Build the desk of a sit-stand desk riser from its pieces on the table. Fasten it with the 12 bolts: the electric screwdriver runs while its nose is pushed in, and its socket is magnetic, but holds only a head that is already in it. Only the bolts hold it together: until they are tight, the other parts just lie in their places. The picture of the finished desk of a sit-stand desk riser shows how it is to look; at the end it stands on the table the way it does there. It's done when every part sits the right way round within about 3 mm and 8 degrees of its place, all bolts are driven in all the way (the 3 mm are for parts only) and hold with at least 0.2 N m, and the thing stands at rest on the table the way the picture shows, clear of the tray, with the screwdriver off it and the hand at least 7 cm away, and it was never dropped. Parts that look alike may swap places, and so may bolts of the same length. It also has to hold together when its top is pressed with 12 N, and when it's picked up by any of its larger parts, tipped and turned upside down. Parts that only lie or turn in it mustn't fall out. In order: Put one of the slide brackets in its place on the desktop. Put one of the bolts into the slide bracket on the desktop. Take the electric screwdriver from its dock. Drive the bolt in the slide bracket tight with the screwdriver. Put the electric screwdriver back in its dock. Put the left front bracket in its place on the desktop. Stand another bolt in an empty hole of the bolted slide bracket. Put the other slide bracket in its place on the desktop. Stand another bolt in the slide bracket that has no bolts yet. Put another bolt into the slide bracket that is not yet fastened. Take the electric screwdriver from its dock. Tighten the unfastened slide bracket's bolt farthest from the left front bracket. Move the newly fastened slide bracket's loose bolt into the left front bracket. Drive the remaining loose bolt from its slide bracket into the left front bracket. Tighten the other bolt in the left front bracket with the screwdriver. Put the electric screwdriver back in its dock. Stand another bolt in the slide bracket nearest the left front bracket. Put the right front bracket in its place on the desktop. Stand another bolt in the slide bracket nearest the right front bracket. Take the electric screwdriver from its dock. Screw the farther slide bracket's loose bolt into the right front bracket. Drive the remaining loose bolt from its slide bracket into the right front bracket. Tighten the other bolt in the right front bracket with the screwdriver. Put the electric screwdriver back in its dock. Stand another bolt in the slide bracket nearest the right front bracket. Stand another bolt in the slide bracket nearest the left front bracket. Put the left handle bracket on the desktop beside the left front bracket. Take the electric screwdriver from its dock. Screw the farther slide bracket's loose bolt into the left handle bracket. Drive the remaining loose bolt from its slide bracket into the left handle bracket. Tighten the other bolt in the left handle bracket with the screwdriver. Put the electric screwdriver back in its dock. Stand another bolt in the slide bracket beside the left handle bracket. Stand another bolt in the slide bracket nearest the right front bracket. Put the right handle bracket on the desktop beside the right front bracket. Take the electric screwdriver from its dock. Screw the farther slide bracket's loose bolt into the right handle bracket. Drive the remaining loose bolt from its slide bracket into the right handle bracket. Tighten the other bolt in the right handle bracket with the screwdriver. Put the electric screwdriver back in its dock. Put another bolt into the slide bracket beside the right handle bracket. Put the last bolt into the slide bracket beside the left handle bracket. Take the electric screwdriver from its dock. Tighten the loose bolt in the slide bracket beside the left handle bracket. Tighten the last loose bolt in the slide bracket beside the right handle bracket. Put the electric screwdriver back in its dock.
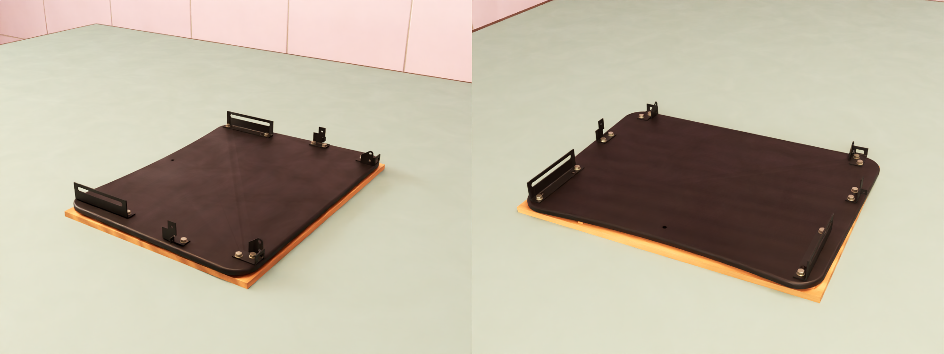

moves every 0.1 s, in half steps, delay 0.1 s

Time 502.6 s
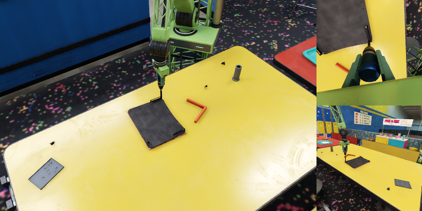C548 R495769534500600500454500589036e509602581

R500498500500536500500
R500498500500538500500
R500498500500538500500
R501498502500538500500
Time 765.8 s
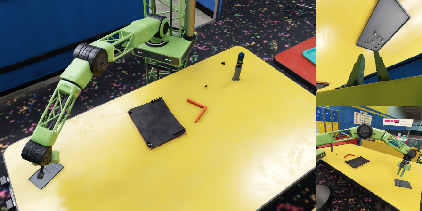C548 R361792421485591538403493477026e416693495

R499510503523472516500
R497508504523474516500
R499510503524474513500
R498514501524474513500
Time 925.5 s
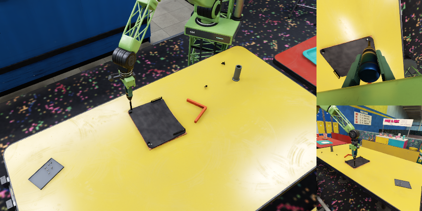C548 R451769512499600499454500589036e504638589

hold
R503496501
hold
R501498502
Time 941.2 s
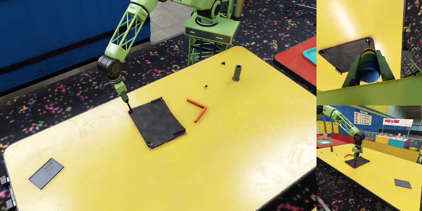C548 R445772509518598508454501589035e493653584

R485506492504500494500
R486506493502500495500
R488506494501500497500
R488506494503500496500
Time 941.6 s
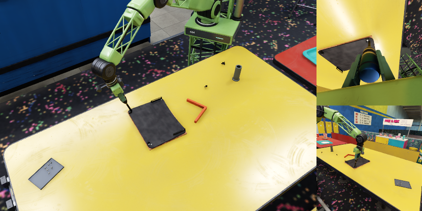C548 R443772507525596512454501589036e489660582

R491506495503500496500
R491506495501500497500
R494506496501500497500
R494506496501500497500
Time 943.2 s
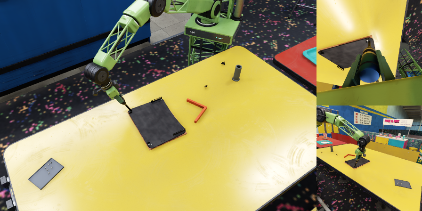C548 R440773506533593516454501589036e484669579

R494492505
hold
hold
hold
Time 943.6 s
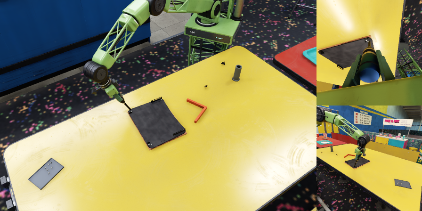C548 R439771507533593516454501589036e484669580

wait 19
R500496500
R497484499
R496468497498500501500
R506454499492500511500
R520448504488500521500
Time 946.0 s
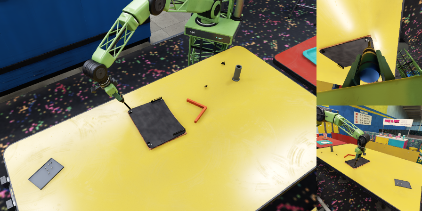C548 R439768507533593516454501589036e484667581

R531452505485500529500
R531470505484500532500
R529486506486500531500
R525498506488500526500
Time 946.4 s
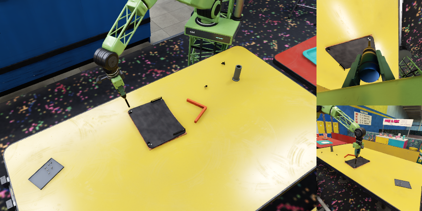C548 R444760507514599506454501589036e496647587

R519512502493500517500
R511518504496500511500
R505510502
hold
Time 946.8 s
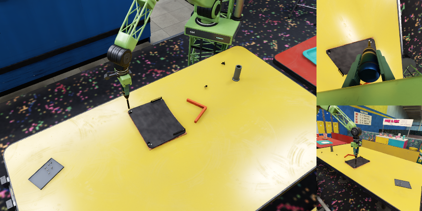C548 R448762508500600500454500589036e503638589

hold
hold
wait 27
R500500500
R503504501
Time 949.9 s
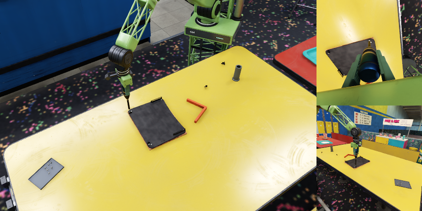C548 R448763508499600499454500589036e503638589

R503508501
R503510501
R500512500
R500514500
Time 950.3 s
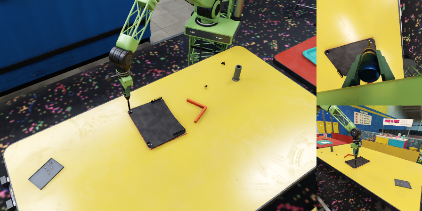C548 R449765509499600499454500589036e503639589

R500514500
R502514499
R502514499
R500510500
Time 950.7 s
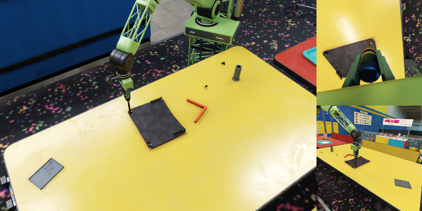C548 R449768508499600499454500589036e503640588

R498506501
R498502501
R500504500
R500504500
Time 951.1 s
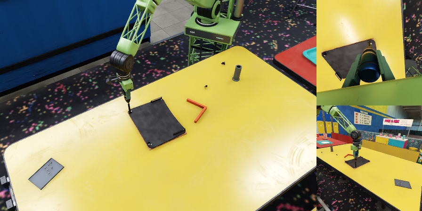C548 R449770508499600499454500589036e502641587

R500504500
R500506500
R500508500
R500508500
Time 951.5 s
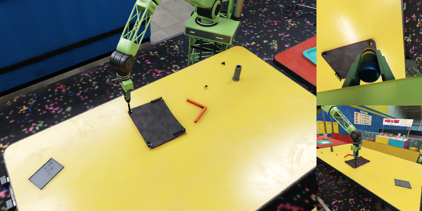C548 R449770508499600499454500589036e502641587

R498508501
R498508501
hold
hold
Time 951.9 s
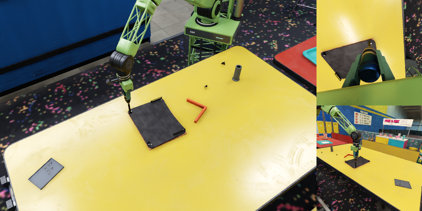C548 R449771509500600499454501589035e502642587

R500506500
hold
hold
hold
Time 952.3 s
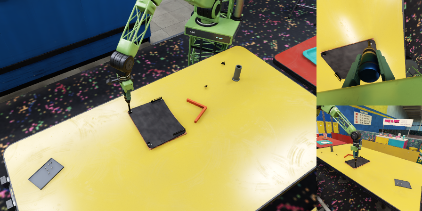C548 R449771509500600499454500589035e502642587

hold
hold
R497506499
hold
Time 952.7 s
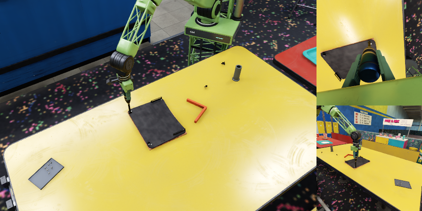C548 R449771509500600499454500589035e502642587

R498506501
hold
hold
R499506498
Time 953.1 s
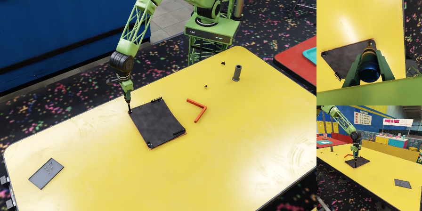C548 R449771509500600499454501589035e502642587

hold
hold
R497506499
hold
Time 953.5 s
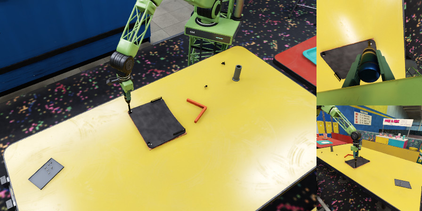C548 R449772509500600500454500589035e502642587

hold
hold
hold
R499508498
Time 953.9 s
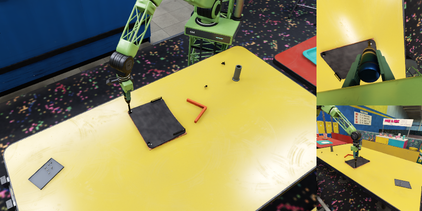C548 R449772508500600500454500589035e501642587

hold
hold
hold
R497504499
R498500501
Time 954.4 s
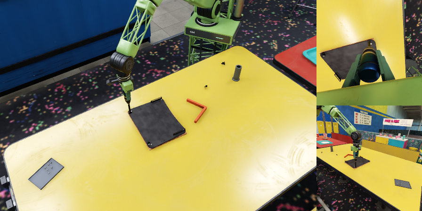C548 R449772508500600500454500589035e502643586

R498498501
hold
hold
hold
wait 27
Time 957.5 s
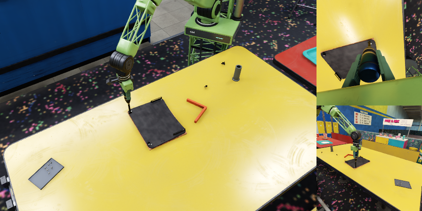C548 R449771509500600499454500589035e502642587

hold
hold
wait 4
R500504500500500500500
hold
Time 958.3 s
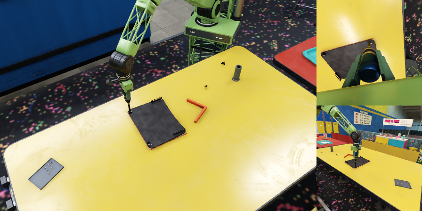C548 R449771509500600499454500589035e502642587

R503504501
R505502502499500503500
R506502504499500503500
R508502503499500503500
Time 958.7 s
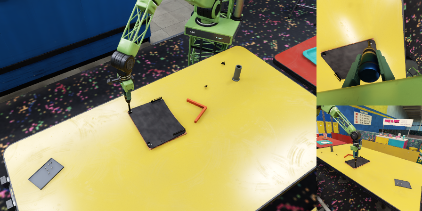C548 R449771509498600499454500589035e502641587

R509504505499500503500
R512504506499500503500
R512504507496500502500
R512502507496500502500
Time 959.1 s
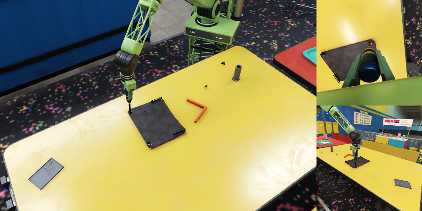C548 R451771509493600496453500589035e505639588

R512502507499500503500
R514504507499500503500
R514502507497500504500
R514504507497500504500
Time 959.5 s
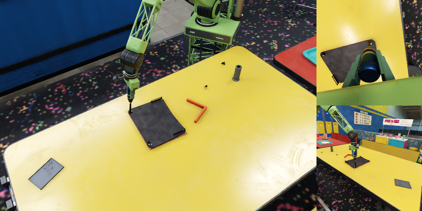C548 R453771511486599493454500589035e508635589

R512504507497500504500
R512504507495500504500
R512506506495500504500
R513506505497500504500
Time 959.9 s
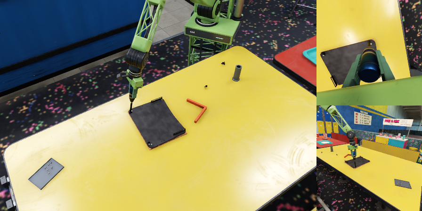C548 R455772512480597490454500589035e511632590

R512506507497500504500
R512506507495498504500
R512506507497500504500
R510508506497500504500
